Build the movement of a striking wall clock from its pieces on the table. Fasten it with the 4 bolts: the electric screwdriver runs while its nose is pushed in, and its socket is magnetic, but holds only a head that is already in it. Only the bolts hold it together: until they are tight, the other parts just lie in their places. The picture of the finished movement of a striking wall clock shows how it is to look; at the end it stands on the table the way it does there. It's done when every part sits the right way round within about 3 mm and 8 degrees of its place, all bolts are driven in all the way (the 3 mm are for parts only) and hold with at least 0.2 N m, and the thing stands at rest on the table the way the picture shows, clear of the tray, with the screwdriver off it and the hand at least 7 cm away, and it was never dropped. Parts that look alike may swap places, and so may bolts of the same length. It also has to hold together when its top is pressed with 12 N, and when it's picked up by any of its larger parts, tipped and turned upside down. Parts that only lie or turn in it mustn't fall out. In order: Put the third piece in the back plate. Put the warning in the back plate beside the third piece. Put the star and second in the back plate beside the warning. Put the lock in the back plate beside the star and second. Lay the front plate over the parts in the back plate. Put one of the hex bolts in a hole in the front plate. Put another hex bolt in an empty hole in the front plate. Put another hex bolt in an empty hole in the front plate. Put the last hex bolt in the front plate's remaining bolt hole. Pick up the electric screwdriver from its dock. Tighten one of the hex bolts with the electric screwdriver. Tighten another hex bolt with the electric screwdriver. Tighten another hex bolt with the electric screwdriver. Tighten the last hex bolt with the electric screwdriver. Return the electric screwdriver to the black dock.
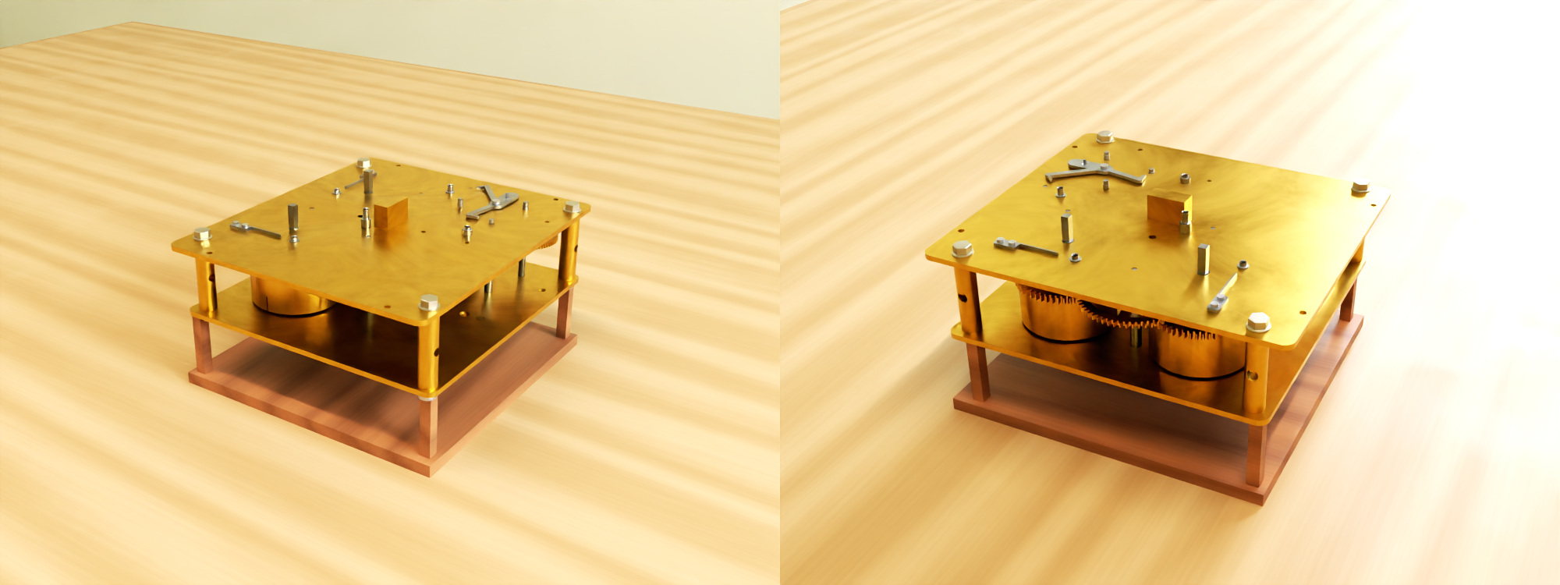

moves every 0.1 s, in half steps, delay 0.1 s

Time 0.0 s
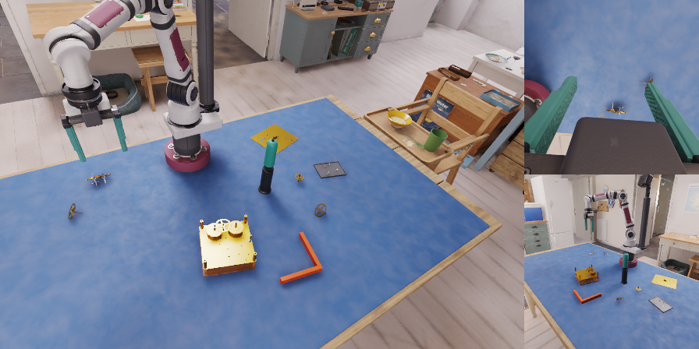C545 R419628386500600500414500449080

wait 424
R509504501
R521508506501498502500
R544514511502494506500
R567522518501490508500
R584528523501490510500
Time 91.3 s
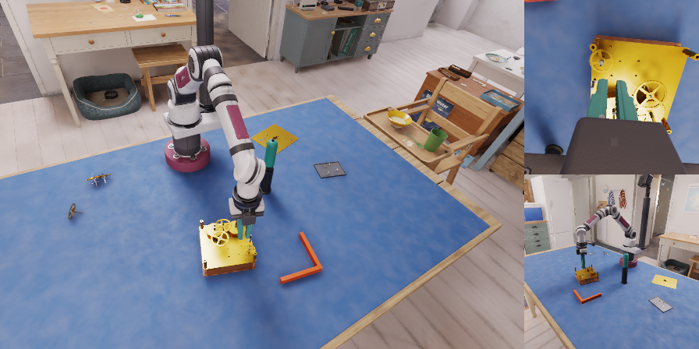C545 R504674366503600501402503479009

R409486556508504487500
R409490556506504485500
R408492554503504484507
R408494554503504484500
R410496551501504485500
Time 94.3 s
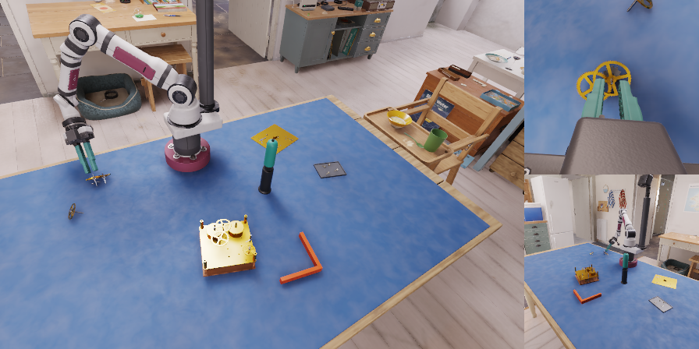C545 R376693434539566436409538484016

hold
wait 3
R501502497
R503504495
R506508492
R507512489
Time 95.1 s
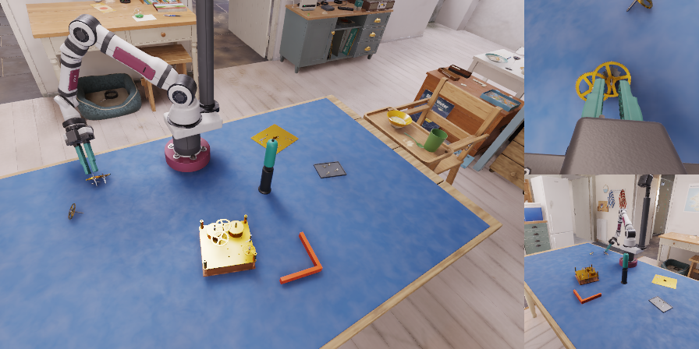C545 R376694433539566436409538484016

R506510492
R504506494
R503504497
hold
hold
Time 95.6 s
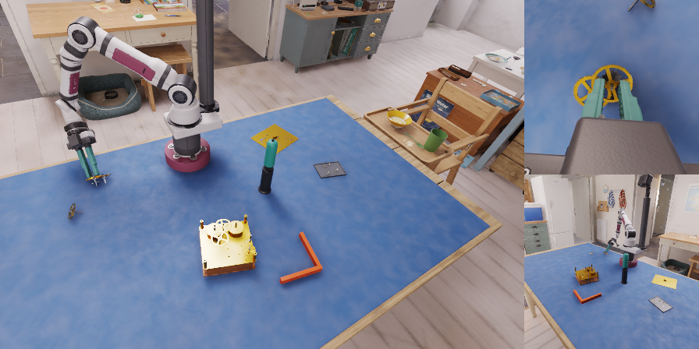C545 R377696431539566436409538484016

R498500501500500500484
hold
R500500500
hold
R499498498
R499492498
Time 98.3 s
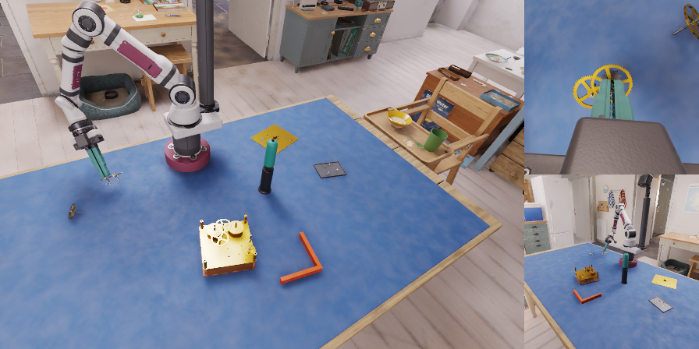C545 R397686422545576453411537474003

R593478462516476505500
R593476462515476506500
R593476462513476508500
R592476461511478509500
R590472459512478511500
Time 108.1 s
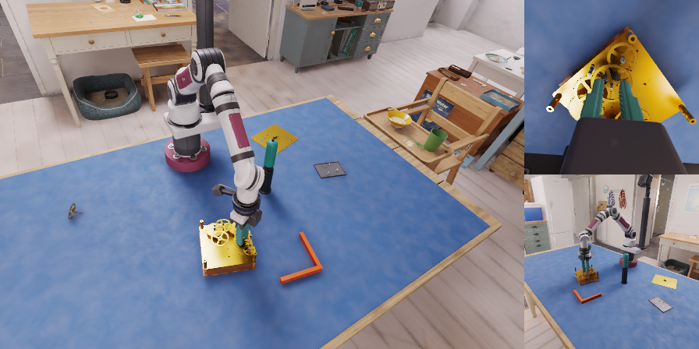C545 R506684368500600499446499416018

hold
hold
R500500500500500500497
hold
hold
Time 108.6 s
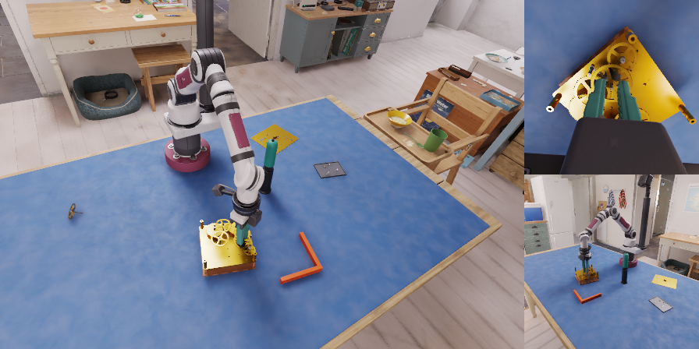C545 R506684368500600499446499416013

R500500500500500500497
hold
R500500500500500500503
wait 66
R500500500500500500504
R500496500
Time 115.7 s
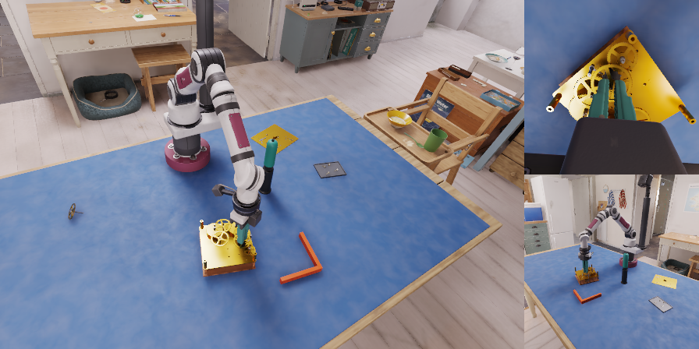C545 R506684368500600499446499416006

R500490500
R501480502
R495472497501500502500
R475468487502498506500
R450474477501496510500
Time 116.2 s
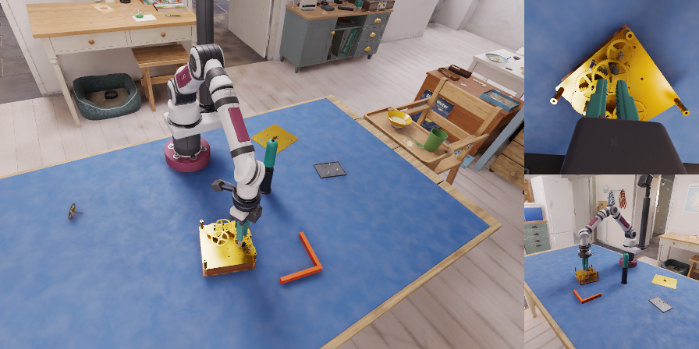C545 R504679368499600500447499415010

R422488469503494516500
R402500465506492519500
R393506464509490520500
R390506469509490520500
R389506476511492520500
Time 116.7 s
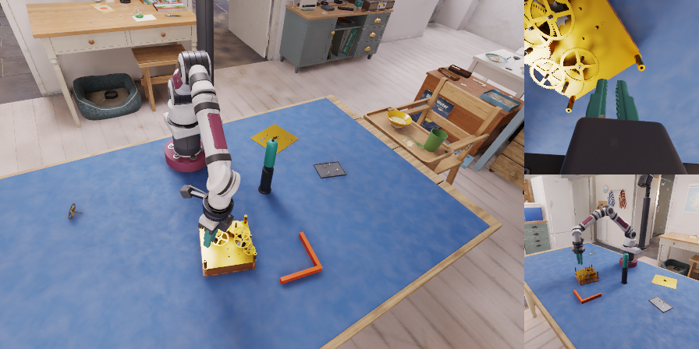C545 R480677360484599505453497412010

R387508483515494518505
R385510490516492518500
R385512497518492517500
R387512502520494514500
R386512507522494514500
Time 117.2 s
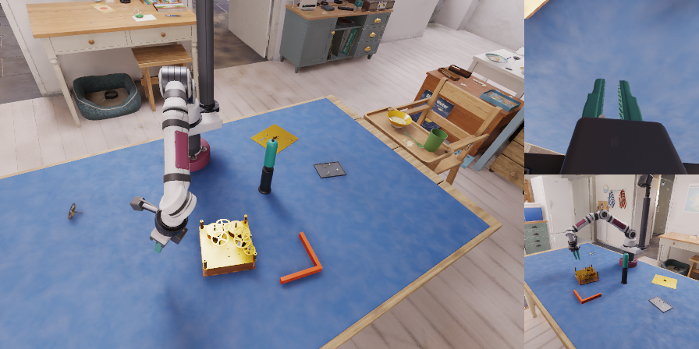C545 R449679357470594519459505409015

R387512510525494511500
R389514516526494508500
R390516524527494506500
R392516530527496504500
R394516538528496503500
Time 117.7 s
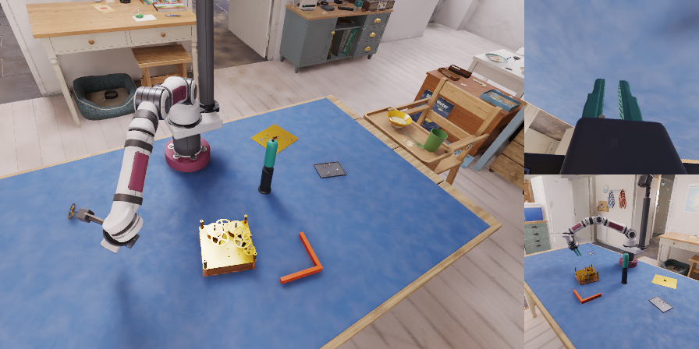C545 R419683362464585538463525410015

R398518543530498501500
R400520548530498496500
R405518551530498494500
R421516548525500494500
R436516543521500495500
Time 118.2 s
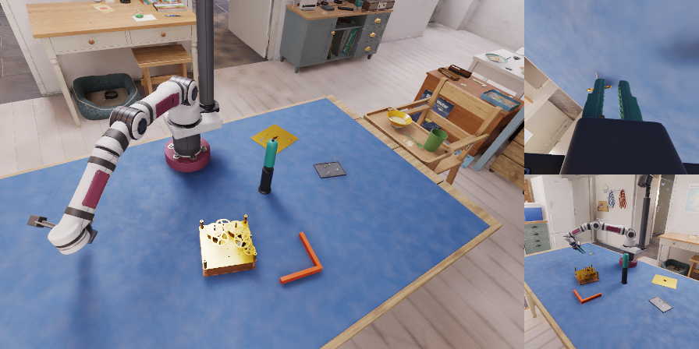C545 R393688375467573559466550420015

R453512530516500497500
R470506518509500497500
R486502509506500498500
hold
hold
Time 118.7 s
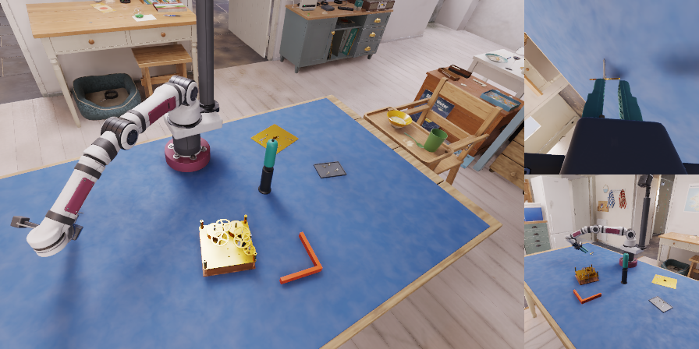C545 R384690381470568567468559426015

hold
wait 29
R499500503499504503500
R497498505495512504500
R495496510491524505500
R492494515486538509500
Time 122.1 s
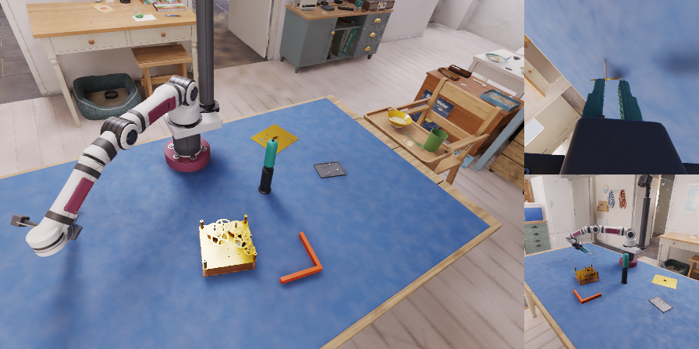C545 R383690382471568567464557426015

R492494520485548511500
R492494520485552511500
R491494518487552511500
R491496516489552512500
R492498515489554512500
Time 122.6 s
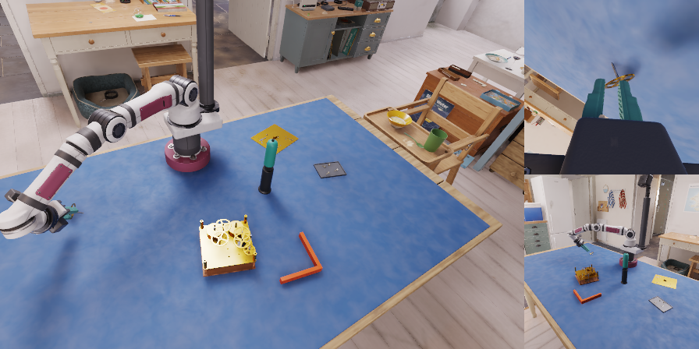C545 R381688387496576565426541447015

R492500513491554511500
R491500511493554511500
R493502511494556508500
R492502509494556508500
R490502508497554509500
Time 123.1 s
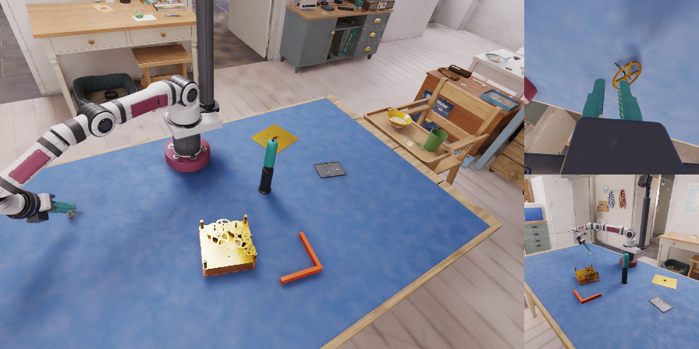C545 R379688390518581556406531485015

R487502506498554507500
R487504504498556507500
R486506503500556506500
R486508503501556504500
R484508503503556501500
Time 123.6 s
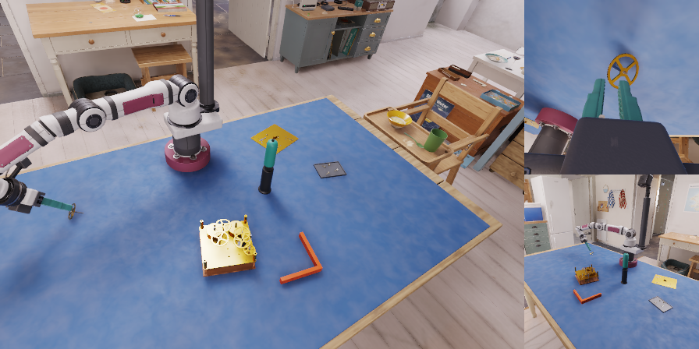C545 R375689391537584540409524535015

R482508504503556501500
R482512504504556499500
R480512503504554499500
R486514503504540499500
R501520502502522499500
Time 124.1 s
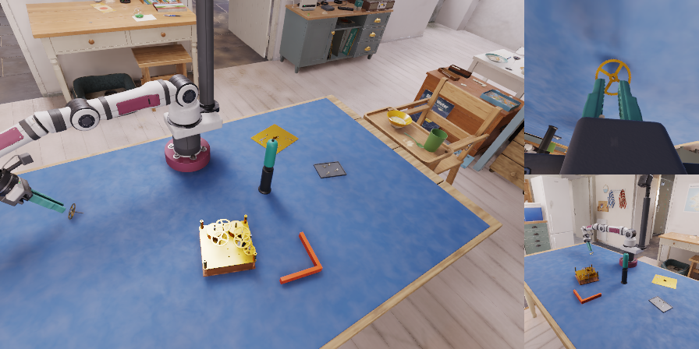C545 R370691392553583518441521578015

R507516502
R503506501500502500500
hold
hold
hold
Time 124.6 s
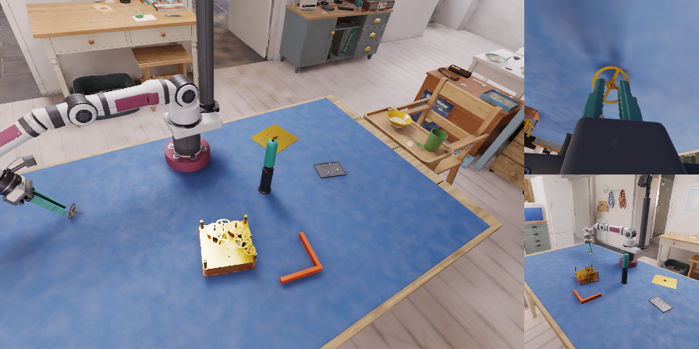C545 R371694393555582513449521584015

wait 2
R502502499
R504504501
R507510502
R509514503
R509512501
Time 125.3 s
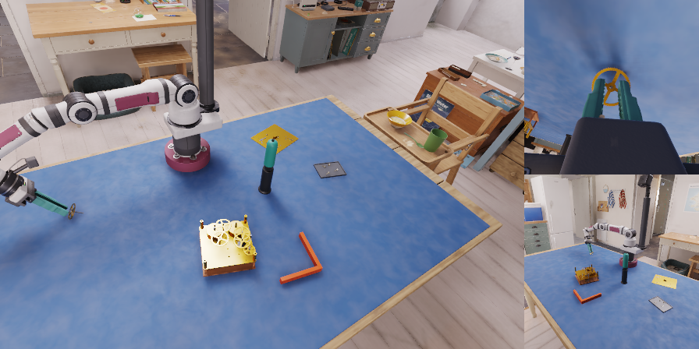C545 R372696393555582513449521583015

R506508500
hold
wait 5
R500500500500500500485
hold
hold
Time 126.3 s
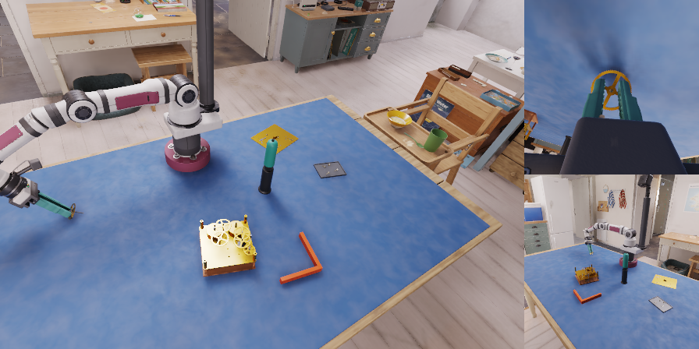C545 R373698393555582513449521583015

hold
hold
R500496500
R500488500
R500480500
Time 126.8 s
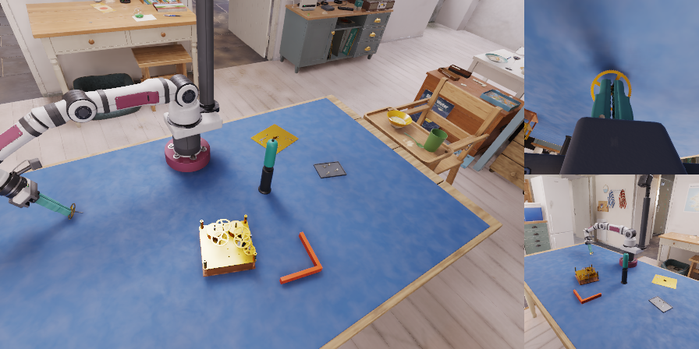C545 R373696393555582513449521583002

R500474500
R500476500
R500484500
R500492500
hold
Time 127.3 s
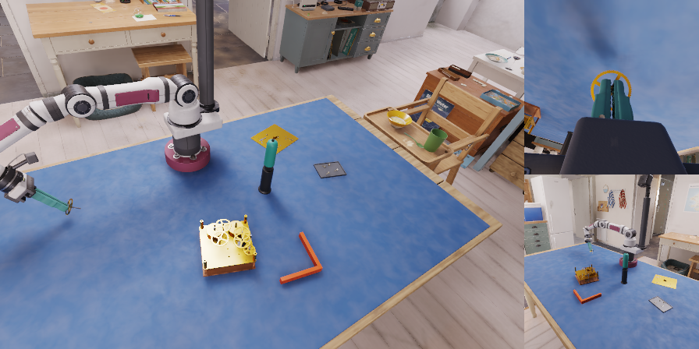C545 R373691393555582513449521583002

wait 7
R502500499
R508498499498498501500
R520496496497494503500
R543492490496486508500
R567488486493480511500
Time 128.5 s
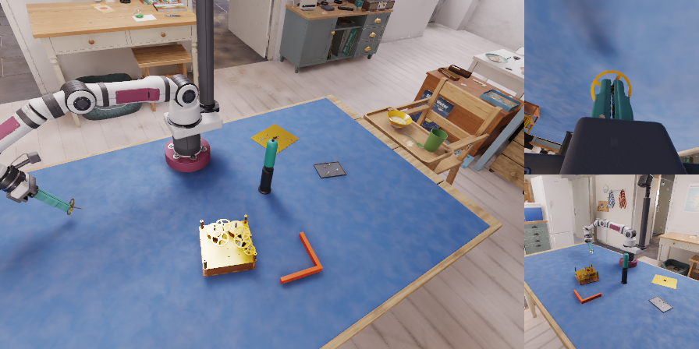C545 R376691392553584514446521581002

R582484481489476512500
R590480478487472513500
R594478477487470511500
R594478477487470511500
R595478476486472509500
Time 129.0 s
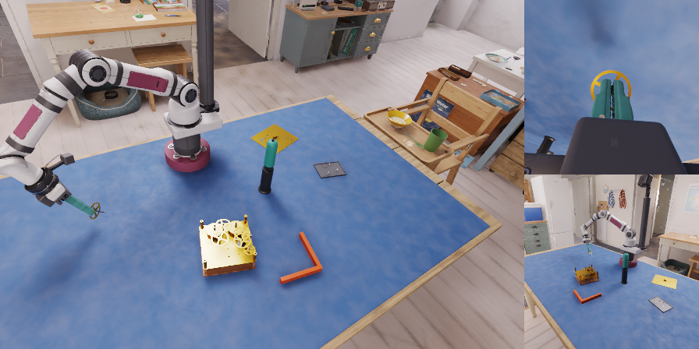C545 R397687387540590516427521565002

R595476476486472509500
R595474476484472510500
R595472474484472508500
R595472474485472505500
R595472476485470505500
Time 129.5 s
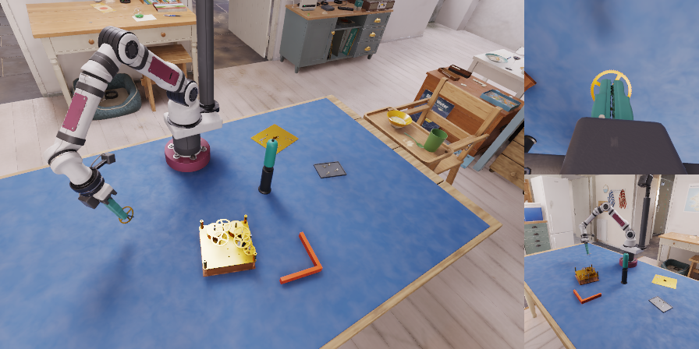C545 R426680379524596511409519537002

R595472476483470506500
R595472476483472506500
R595474474482472504500
R594474473482472502500
R596478472482470502500
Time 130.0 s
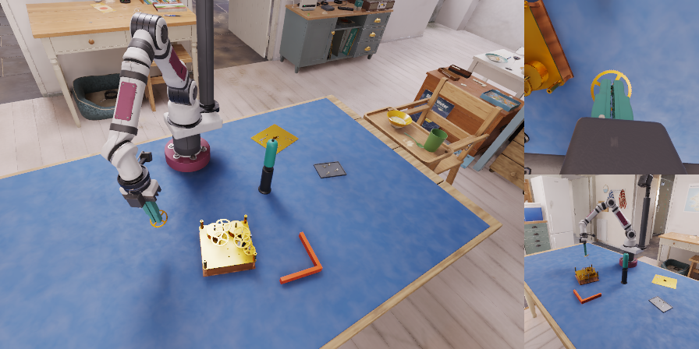C545 R449673373516599502402516511002

R598480471482470502500
R600484471481470500500
R602488470481470500500
R604492471480470498500
R602498472480470498500
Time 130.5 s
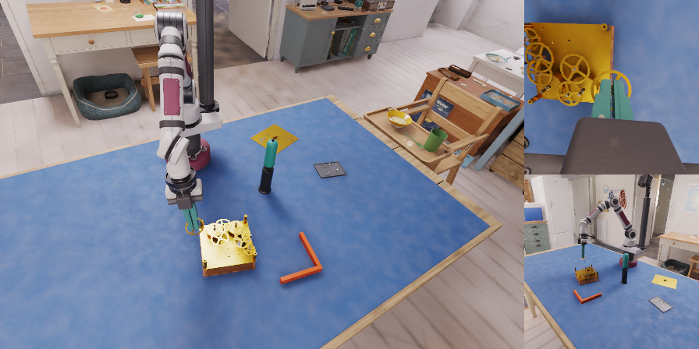C545 R476668365514599489402511481002

R599506473480472498500
R592516478482474496500
R570526483486480496500
R549534490491486497500
R528538497495492497500
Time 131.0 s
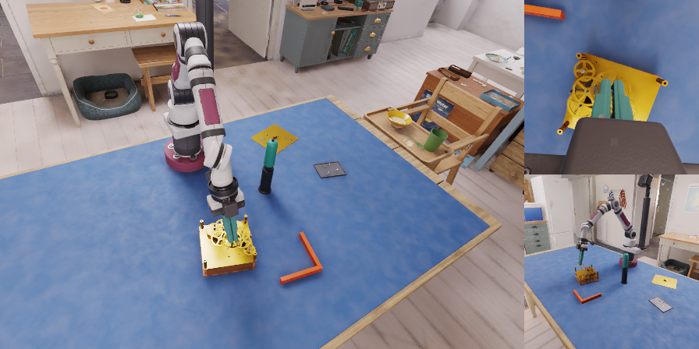C545 R500671359518596478410507457002

R511536501
R503528501
R501516502
R501508502
R500502500
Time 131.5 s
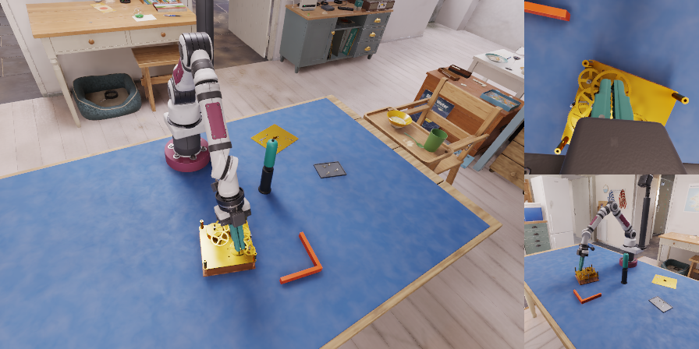C545 R504680359520595477412507454002

hold
hold
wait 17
R501504502498500501500
R502510506497498503500
R502510506497498505500
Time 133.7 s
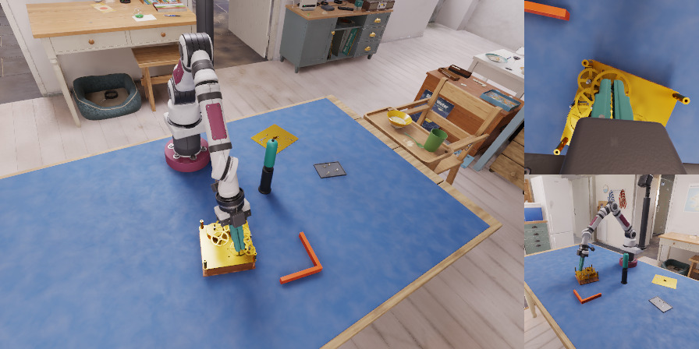C545 R504680359520595476412506454002

R501506504
hold
hold
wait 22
R500502500
R500506500498502501500
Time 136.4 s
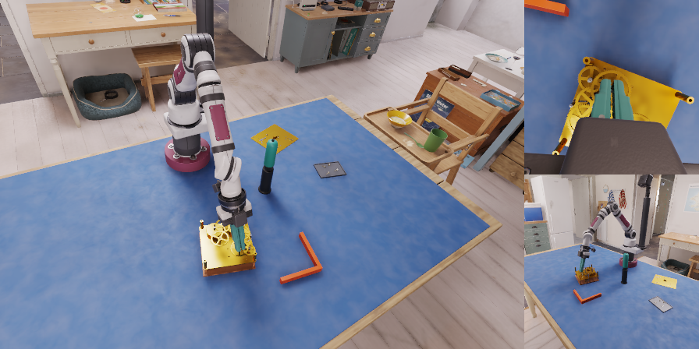C545 R504682360518595475412504453002

R500506500
hold
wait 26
R500502500501502502500
R499502503497504505500
R501502502494508506500
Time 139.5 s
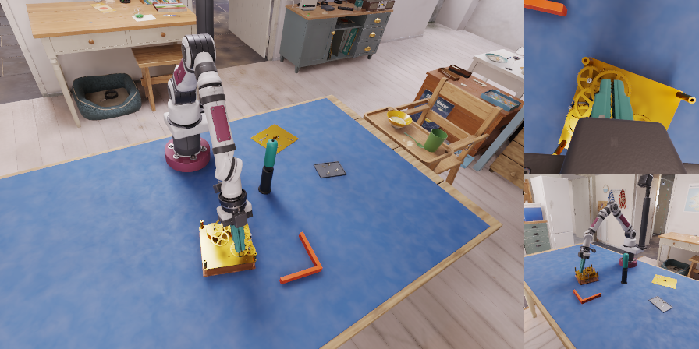C545 R504683360516595474411503454002

R503500501493510504500
R503500501494506502500
hold
hold
hold
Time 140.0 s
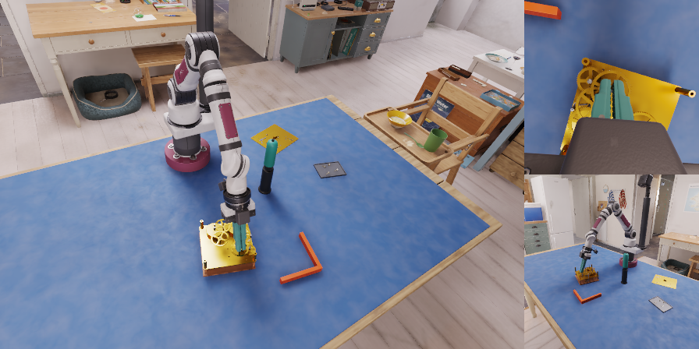C545 R505683360512594469409498459002

hold
hold
hold
hold
hold
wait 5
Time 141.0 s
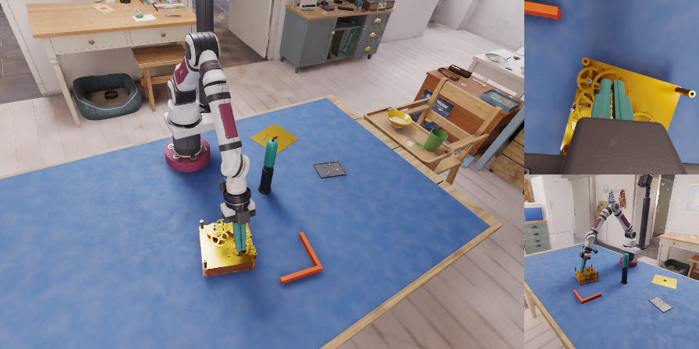C545 R505683360512594469409498459002

hold
hold
hold
hold
hold
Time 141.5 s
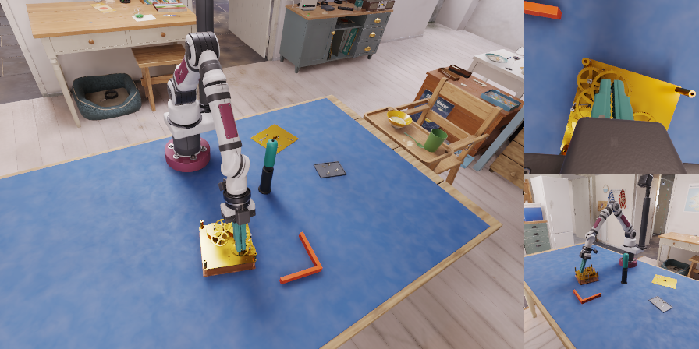C545 R505683360512594469409498459002

hold
hold
hold
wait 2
R499502498504494501500
R499502498508490497500
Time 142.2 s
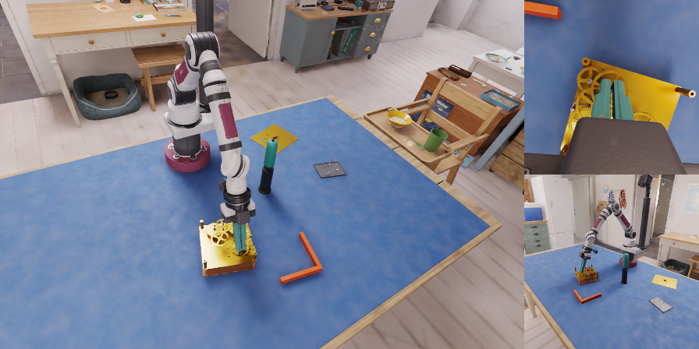C545 R505683360512595470409498458002

hold
R500500500502498499500
hold
hold
hold
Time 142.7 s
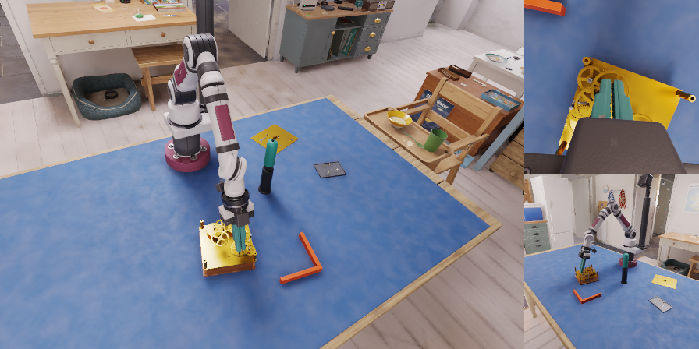C545 R505683360514595473411500455002

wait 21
R502500499501498502500
R502500499501496504500
R502500499501496504500
hold
R500500500
hold
